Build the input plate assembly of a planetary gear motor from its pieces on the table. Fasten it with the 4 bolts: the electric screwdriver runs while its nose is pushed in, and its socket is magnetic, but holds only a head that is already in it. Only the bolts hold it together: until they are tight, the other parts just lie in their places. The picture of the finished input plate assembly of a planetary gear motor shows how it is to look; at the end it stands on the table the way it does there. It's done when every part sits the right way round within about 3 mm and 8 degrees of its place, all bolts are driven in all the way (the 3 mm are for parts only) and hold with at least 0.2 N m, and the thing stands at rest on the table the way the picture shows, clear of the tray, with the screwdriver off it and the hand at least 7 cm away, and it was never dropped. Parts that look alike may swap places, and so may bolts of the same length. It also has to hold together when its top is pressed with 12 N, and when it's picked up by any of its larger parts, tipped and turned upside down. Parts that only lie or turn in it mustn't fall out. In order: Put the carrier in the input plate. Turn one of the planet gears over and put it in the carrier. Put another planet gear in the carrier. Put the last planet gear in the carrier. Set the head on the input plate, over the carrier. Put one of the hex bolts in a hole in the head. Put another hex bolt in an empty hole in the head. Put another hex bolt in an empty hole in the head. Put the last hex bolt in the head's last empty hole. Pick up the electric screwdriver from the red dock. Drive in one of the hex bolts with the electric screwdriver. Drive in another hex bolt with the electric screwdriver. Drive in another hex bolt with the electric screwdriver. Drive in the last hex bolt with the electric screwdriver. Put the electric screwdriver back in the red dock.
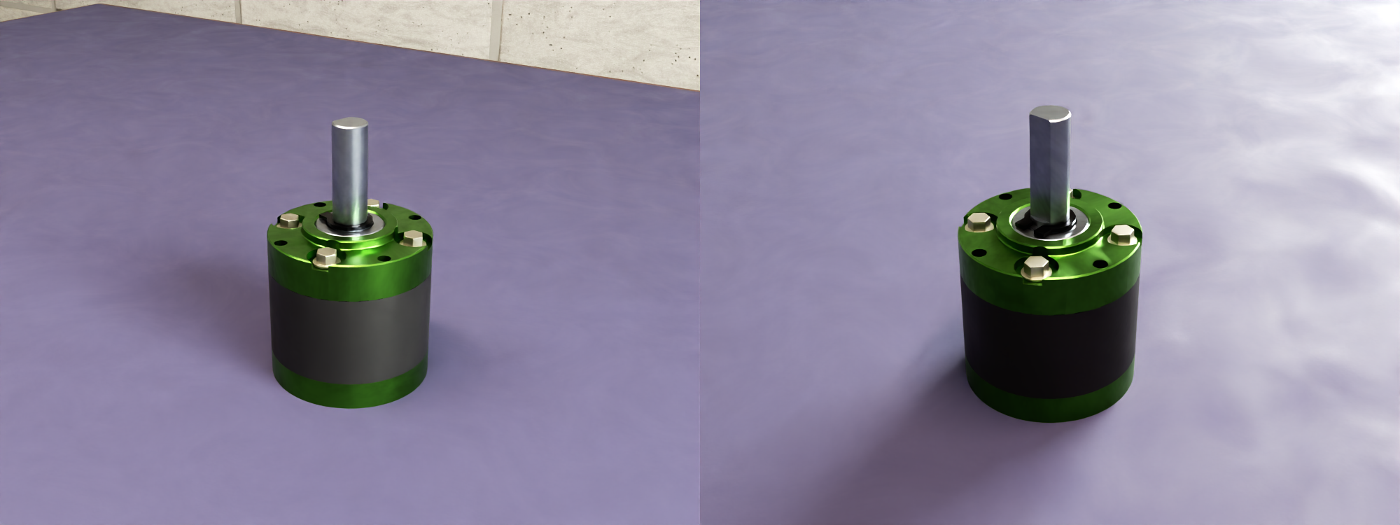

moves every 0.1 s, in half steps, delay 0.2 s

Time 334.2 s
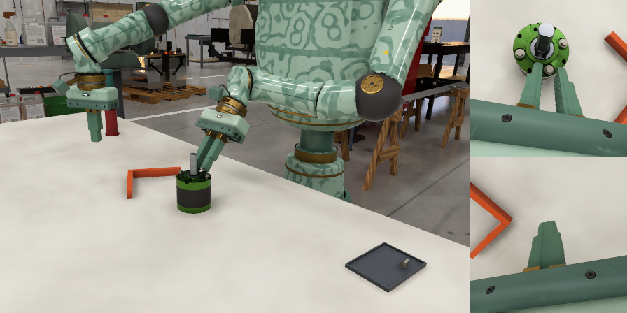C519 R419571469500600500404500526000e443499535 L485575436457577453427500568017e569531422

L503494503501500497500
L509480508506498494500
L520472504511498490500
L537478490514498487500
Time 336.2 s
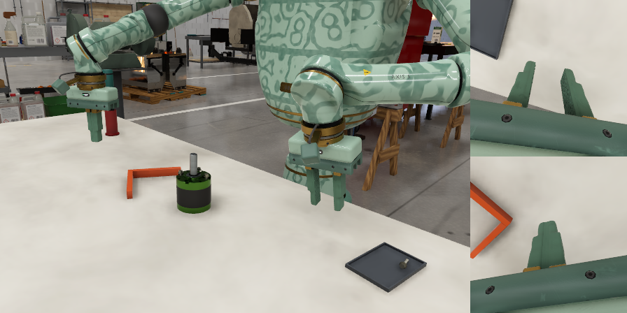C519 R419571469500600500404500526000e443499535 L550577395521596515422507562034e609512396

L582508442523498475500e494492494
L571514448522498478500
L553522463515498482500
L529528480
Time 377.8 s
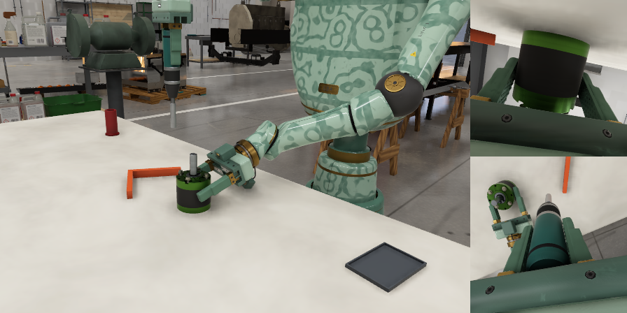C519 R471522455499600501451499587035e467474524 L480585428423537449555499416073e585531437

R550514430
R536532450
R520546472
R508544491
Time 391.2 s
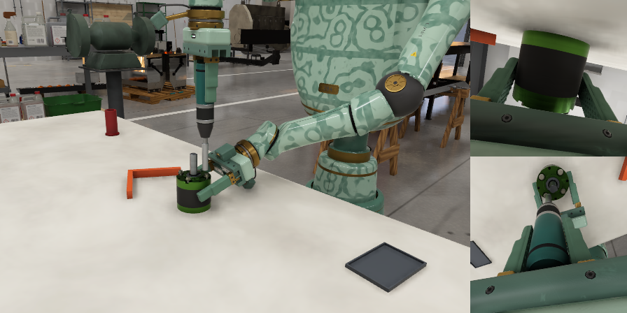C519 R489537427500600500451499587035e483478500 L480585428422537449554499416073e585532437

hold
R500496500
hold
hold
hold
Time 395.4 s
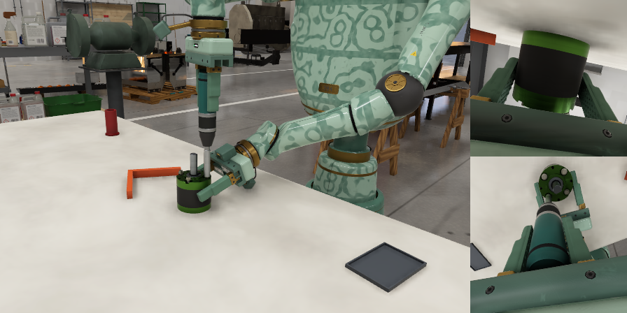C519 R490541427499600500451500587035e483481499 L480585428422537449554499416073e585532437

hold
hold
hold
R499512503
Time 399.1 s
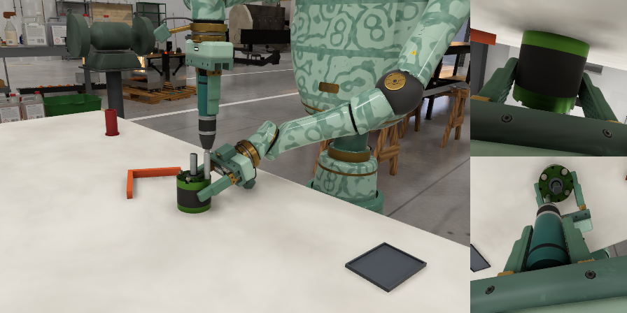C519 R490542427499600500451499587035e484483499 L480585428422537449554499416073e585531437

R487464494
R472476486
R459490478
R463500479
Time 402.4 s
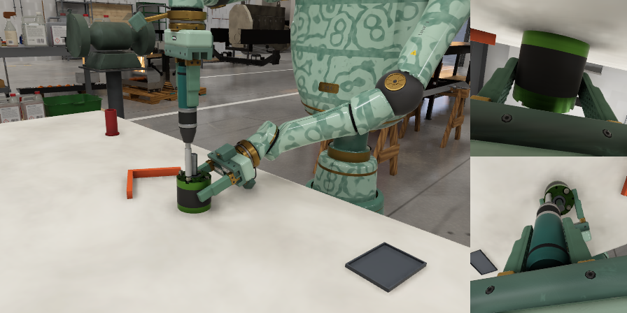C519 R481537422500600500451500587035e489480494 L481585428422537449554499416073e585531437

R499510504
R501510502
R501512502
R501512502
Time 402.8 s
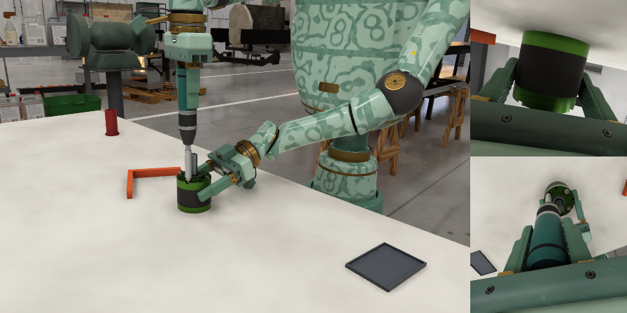C519 R481539422499600500451500587035e489481495 L481585428422537449554499416073e585531437

hold
R501508502
R501506502
R501510502
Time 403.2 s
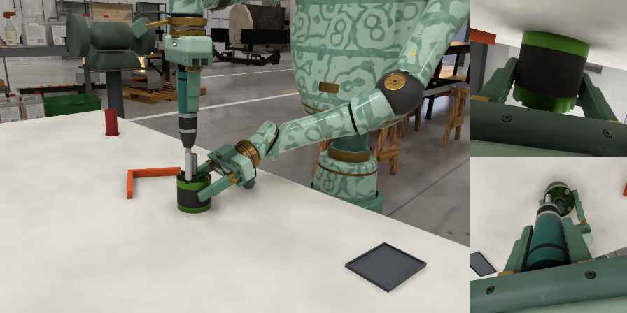C519 R481540422500600500451500587035e489482495 L481585428422537449555499416073e585531437

hold
R499508503
R499510503
hold
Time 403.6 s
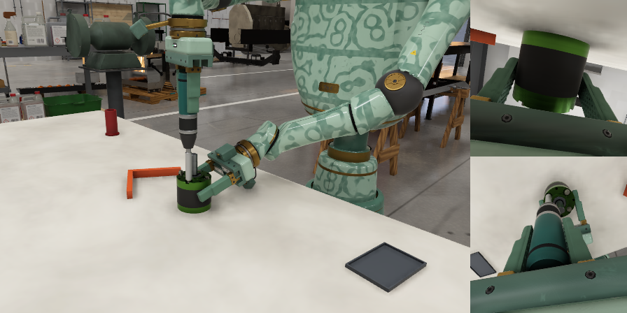C519 R481540422499600500451500587035e489482494 L481585428422537449555499416073e585531437

R501510502
hold
R501512502
hold
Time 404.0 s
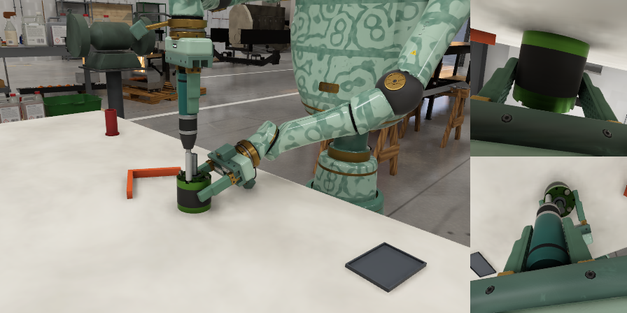C519 R481541422499600500451500587035e489482494 L481585428422537449555499416073e585531437

hold
hold
hold
R499510503
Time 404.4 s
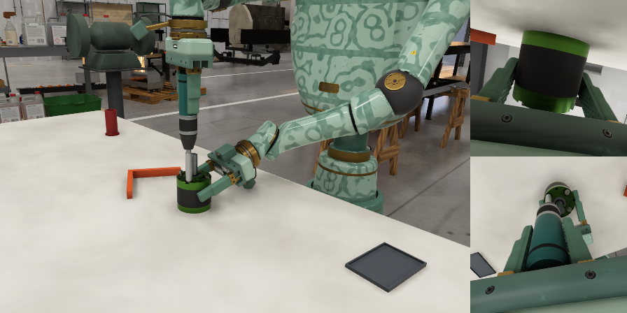C519 R481541422499600500451500587035e489482494 L481585428422537449555499416073e585531437

hold
R499512503
hold
hold
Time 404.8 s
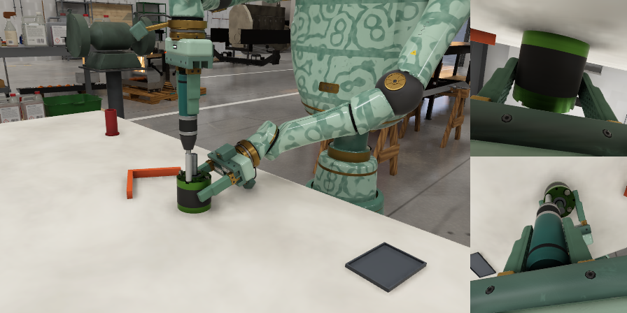C519 R481541422500600500451500587035e489482494 L481585428422537449555499416073e585531437

hold
hold
R501512502
hold
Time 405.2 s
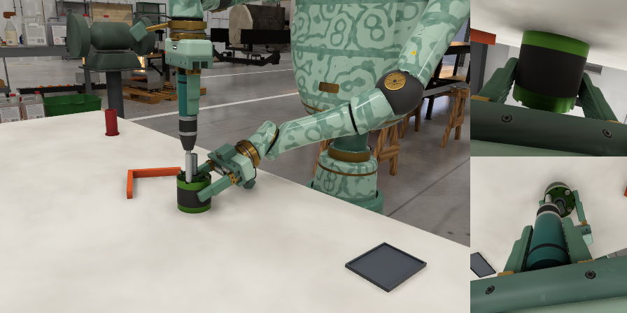C519 R481541422500600500451500587035e489482494 L481585428422537449555499416073e585531437

hold
hold
hold
R499512503
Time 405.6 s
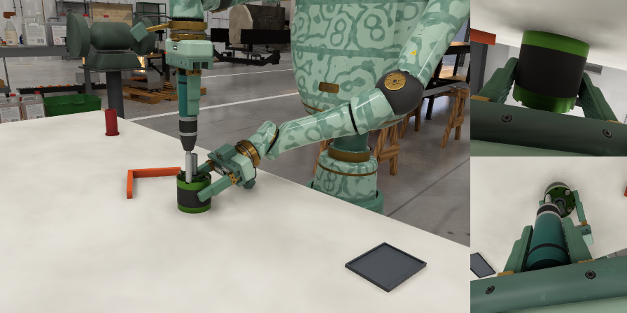C519 R481541422499600500451500587035e489483494 L481585428422537449555499416073e585531437

hold
hold
hold
hold
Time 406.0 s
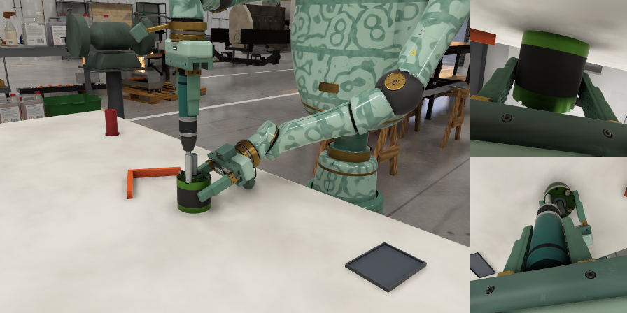C519 R481542422500600500451500587035e489483494 L481585428422537449555499416073e585531437

R501512502
hold
R499512503
hold
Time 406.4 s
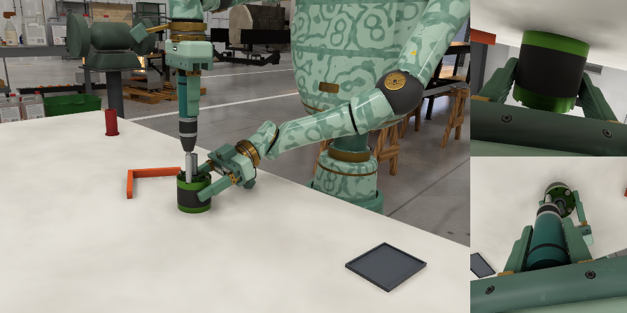C519 R481542422499600500451500587035e490483494 L481585428422537449555499416073e585531437

hold
R501512502
hold
hold
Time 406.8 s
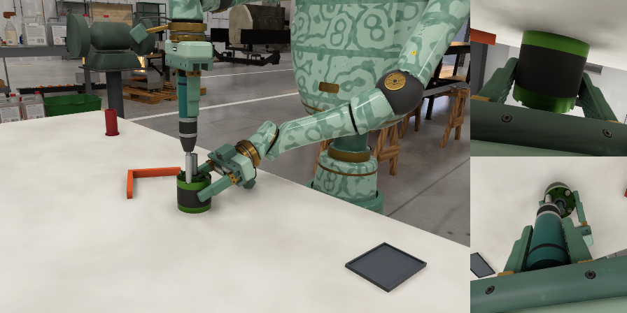C519 R481542422499600500450500587035e490483494 L481585428422537449555499416073e585531437

R499512503
hold
hold
hold
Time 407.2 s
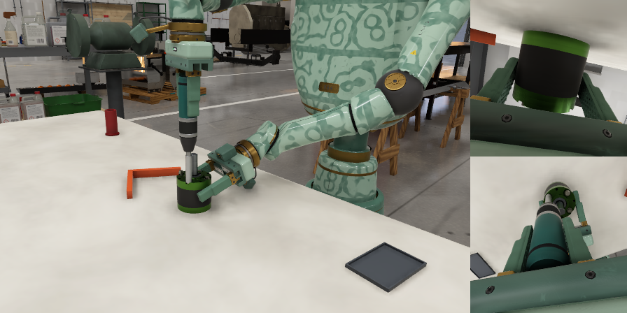C519 R481542422499600500451500587035e490483494 L481585428422537449555499416073e585531437

R499506503
R499492503
R499478504
R497470510
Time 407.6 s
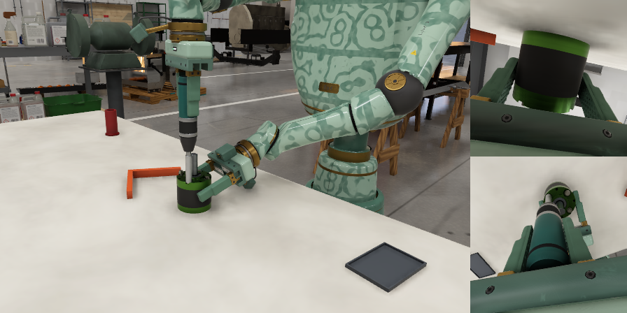C519 R481541422500600500451500587035e489482494 L481585428422537449555499416073e585531437

R490466520
R482480534
R478494541
R480504534
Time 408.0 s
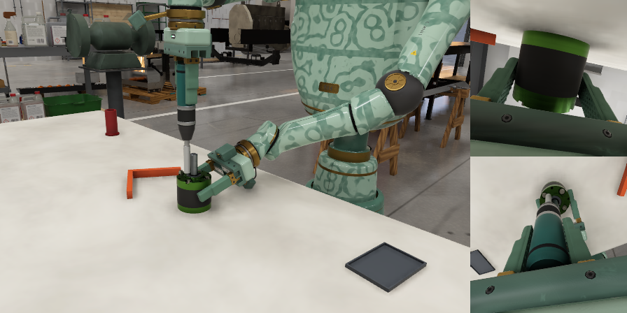C519 R479536426499600500451500587035e484481499 L481585428422537449554499416073e585531437

R489506523
R497502510
hold
R500498500
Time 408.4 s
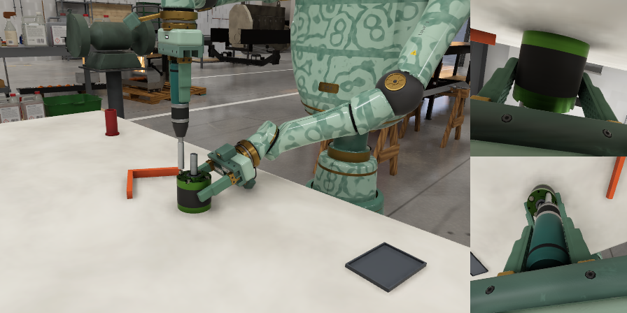C519 R476537431499600500451500587035e480482504 L481585428422537449555499416073e585531437

hold
hold
hold
hold
hold
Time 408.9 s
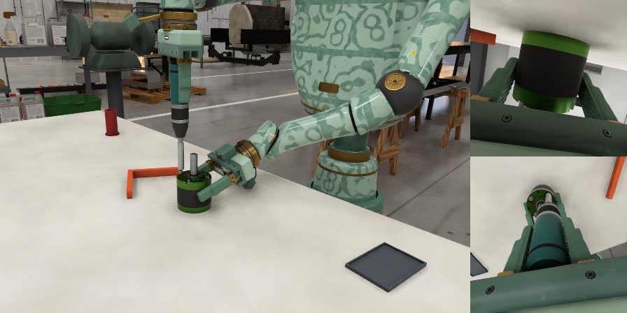C519 R476538431500600500451500587035e480482504 L481585428422537449555499416073e585531437

hold
hold
hold
hold
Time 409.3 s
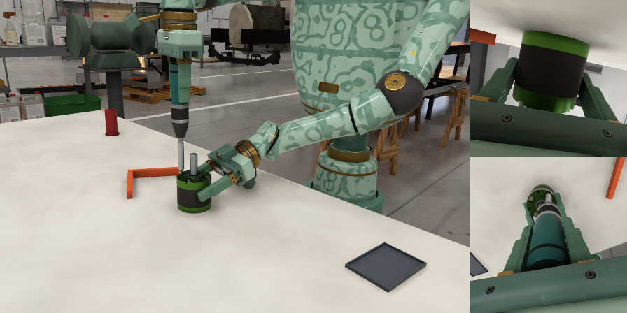C519 R476538431500600500451500587035e480482504 L481585428422537449554499416073e585531437

hold
hold
hold
hold
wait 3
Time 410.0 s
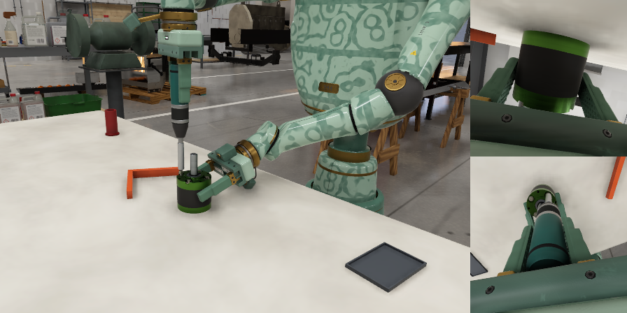C519 R476538431499600500451500587035e480482504 L481585428422537449555499416073e585531437

hold
hold
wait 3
R500502500
R500508500
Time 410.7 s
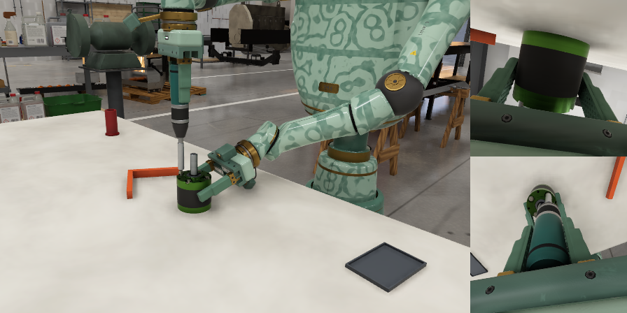C519 R476538431500600500451500587035e480482504 L481585428422537449555499416073e585531437

R500510500
R501512502
R501512502
R501510502
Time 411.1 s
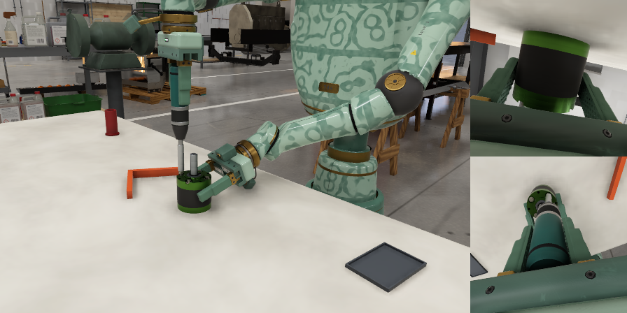C519 R476539431499600500451500587035e480483504 L481585428422537449555499416073e585531437

R501510502
hold
R501508502
R499510503
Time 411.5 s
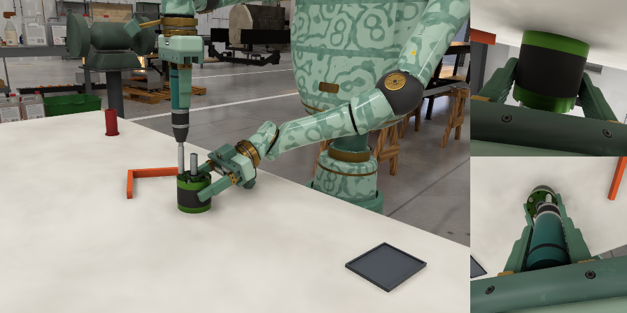C519 R476540431499600500451500587035e481483504 L481585428422537449555499416073e585531437

R499510503
R498510501
R501510502
R501510502
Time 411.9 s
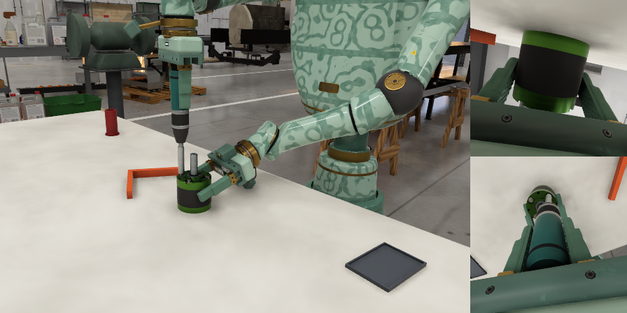C519 R476541431500600500451500587035e481484503 L481585428422537449555499416073e585531437

hold
R499512503
hold
hold
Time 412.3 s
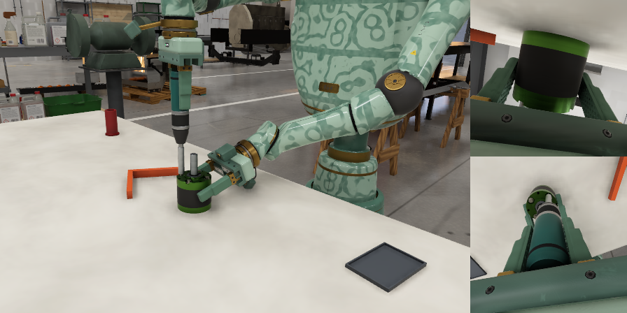C519 R476541431500600500451500587035e481484503 L481585428422537449555499416073e585531437

R501512502
hold
hold
R498512501
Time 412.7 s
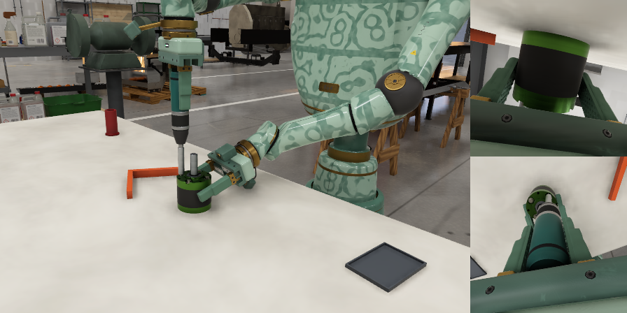C519 R476541431499600500451500587035e481484503 L481585428422537449555499416073e585531437

hold
R501512502
hold
R499512503
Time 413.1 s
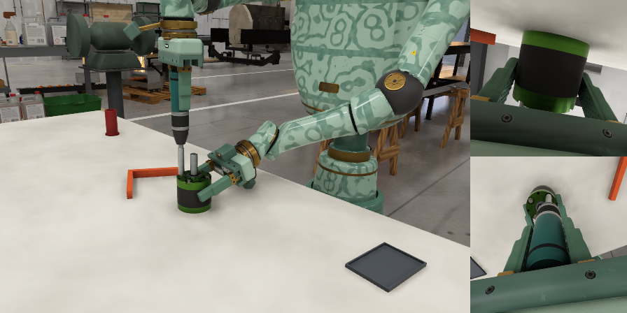C519 R476541431500600500451499587035e481484503 L481585428422537449555500416073e585531437

hold
hold
R501512502
hold
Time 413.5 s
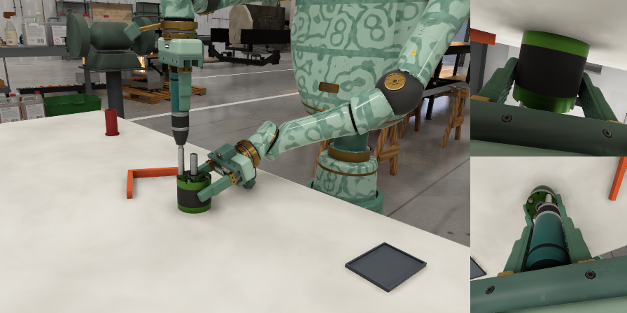C519 R476541431500600500451500587035e481484503 L481585428422537449555499416073e585531437

hold
R499512503
hold
R499512503
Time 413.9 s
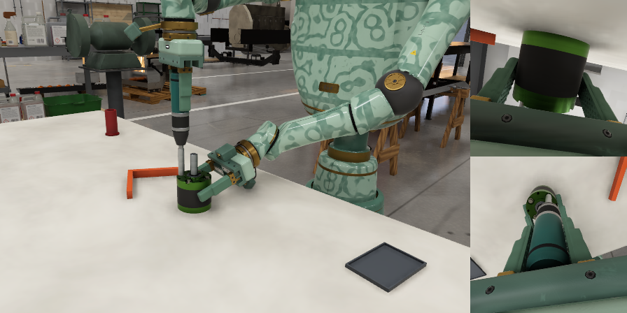C519 R476542431499600500451500587035e481484503 L481585428422537449555499416073e585531437

hold
R501512502
hold
hold
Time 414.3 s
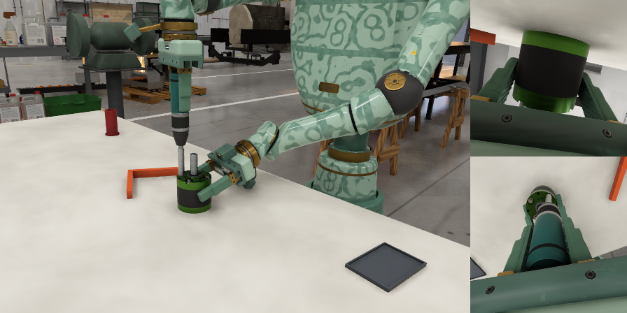C519 R476542431500600500451500587035e481484503 L481585428422537449555499416073e585531437

R498512501
hold
R501512502
hold
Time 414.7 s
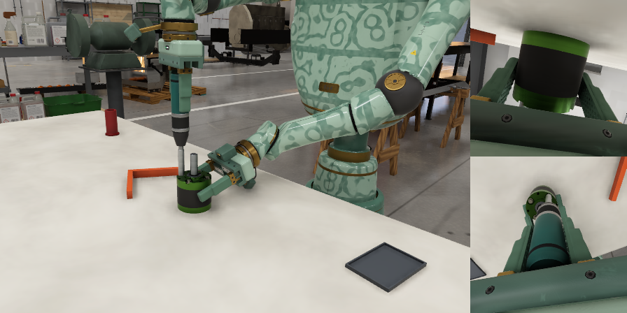C519 R476542431500600500451500587035e481484503 L481585428422537449555500416073e585531437

hold
R499514503
hold
hold
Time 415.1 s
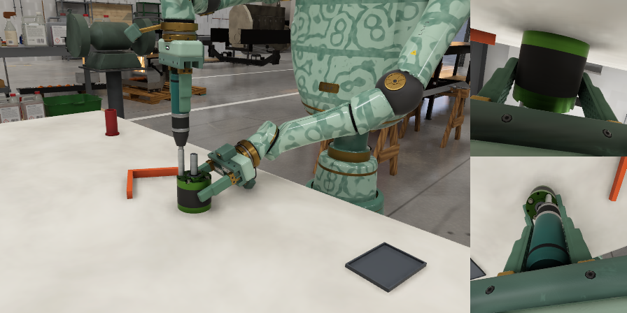C519 R476542431499600500451500587035e481484503 L481585428422537449555499416073e585531437

hold
hold
Re509532501
hold
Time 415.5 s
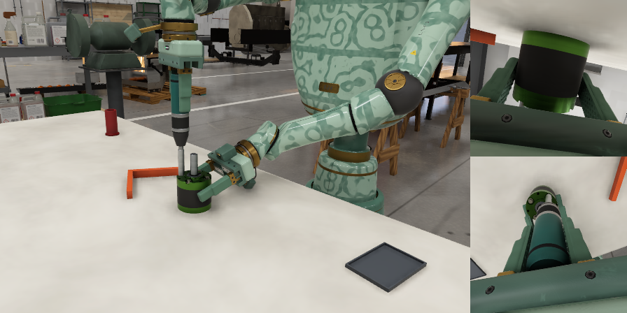C519 R476542431500600500451500587035e481484503 L481585428422537449555499416073e585531437

hold
hold
hold
hold
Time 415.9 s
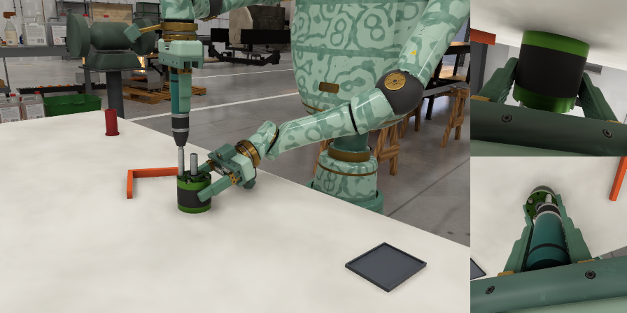C519 R476542431499600500451500587035e482487503 L481585428422537449555499416073e585531437

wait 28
R499508503
R501492502
R501472502
R499454503
R498438505
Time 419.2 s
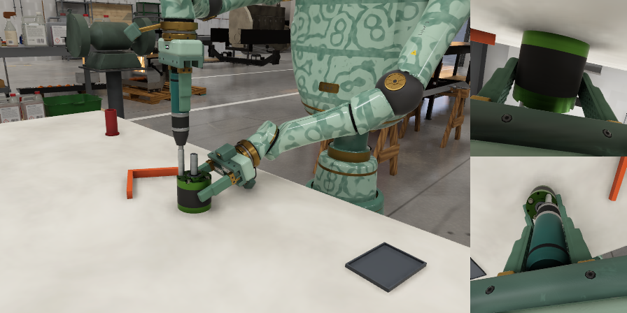C519 R476541431499600500451499587035e481486504 L481585428422537449555499416073e585531437

R495438510
R485446524 L496500501500500500526
R469464551
R456484574
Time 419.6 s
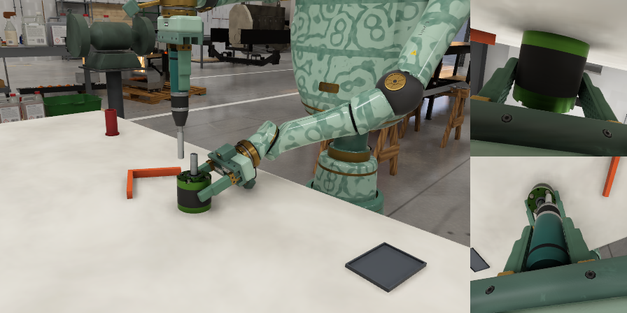C519 R475529432499600500451500587035e478480506 L481585428422537449555500416074e585531437

R451494586
R452498588 L507496502
R448502590 L518490509
R446502590 L530486515
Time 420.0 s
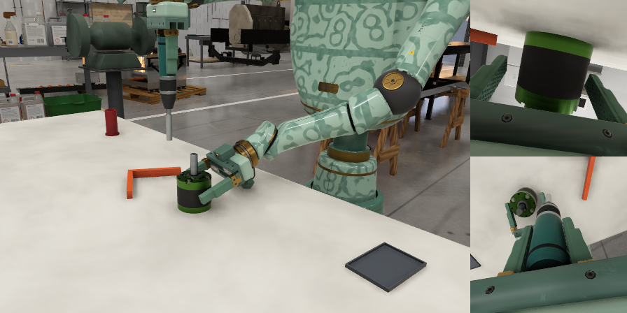C519 R466526448499600500451500587035e468480523 L480585428422537449555499416099e585531437

R446500590 L542478524
R448498588 L550472527500500500500
R449498587e490508577 L553470532
R451500586 L556466534
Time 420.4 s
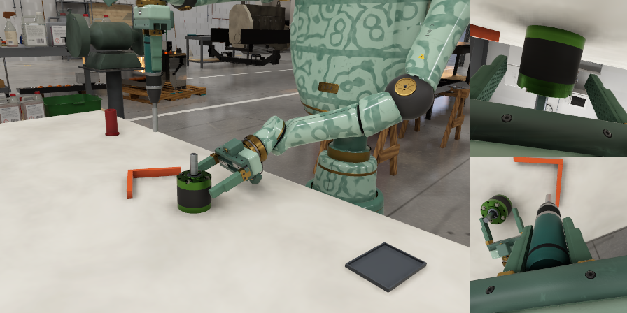C519 R454526467499600500451500587035e463480541 L487581432422538449554500416099e594534434

R451500586 L559458537
R451498586 L559454537
R452500588 L560454534
R451500586 L552460529
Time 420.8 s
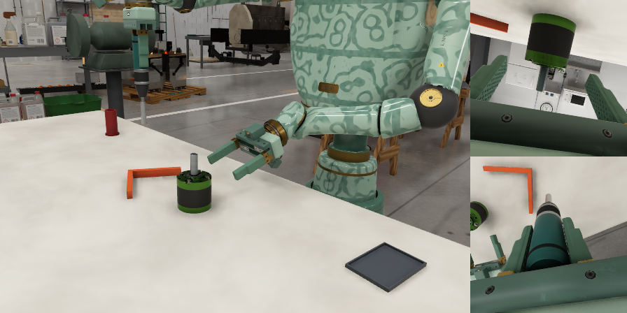C519 R443527486500600500451500587035e463481558 L500573440422538450554500416099e606538433

R450500589 L537472523
R448502590 L520482516
R449500587
R449498587 L503498501
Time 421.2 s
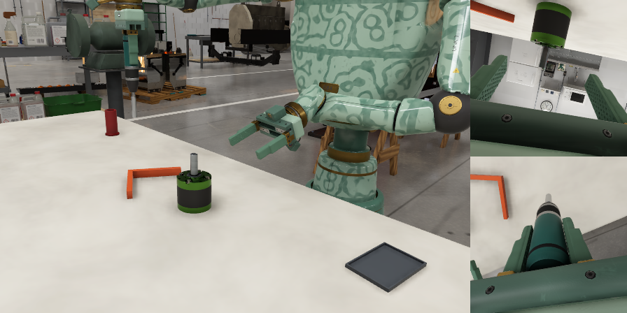C519 R432527506500600500451500587035e465480572 L509565446422538450554500416099e613540434

R449494587
R449496587
R452496588
R452498588
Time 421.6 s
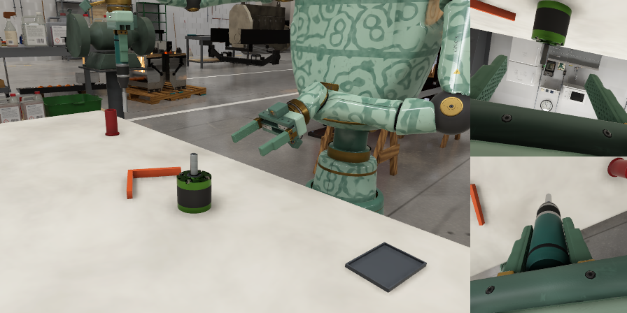C519 R420527525500600500451500587035e468479581 L510565446422538449554499416099e613540434

R451500586
R451500586
R453498584
R455500579
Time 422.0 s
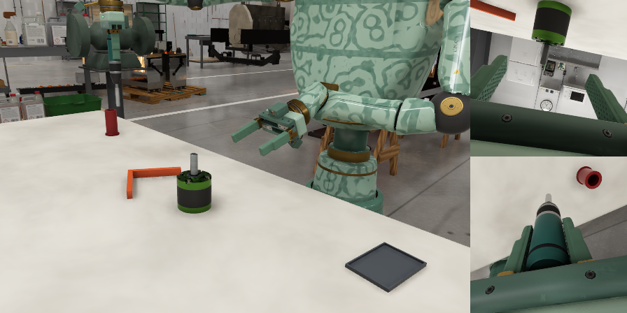C519 R409528544500600500451500587035e469478585 L510565446422538449554499416099e613540434

R462504568
R471518552
R482542527
R490560508
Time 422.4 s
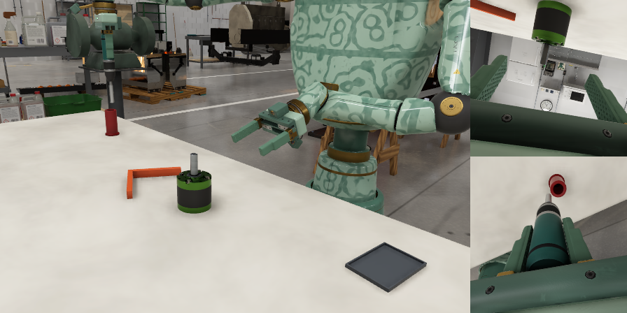C519 R400529561500600500451500587035e468478583 L510565446422538449554499416099e613540434

R496568499
R501568496
R503562497
R505552496
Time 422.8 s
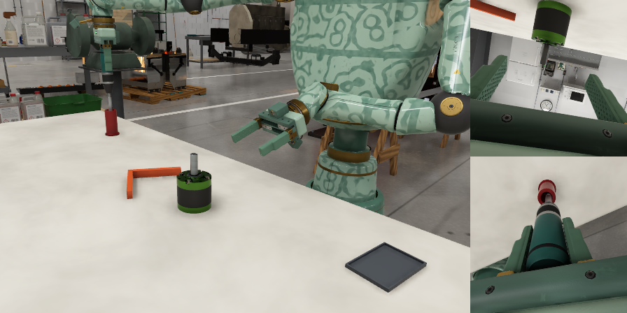C519 R398543563500600500451500587035e468484579 L510565446422538449555499416099e613540434

R503534497
R503520497
R502512499
R502508499
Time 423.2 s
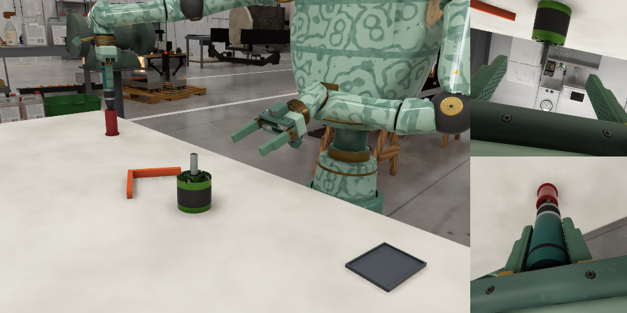C519 R398554563500600500451500587035e468487577 L510565446422538449555499416099e613540434

R500504500
R500502500
hold
hold
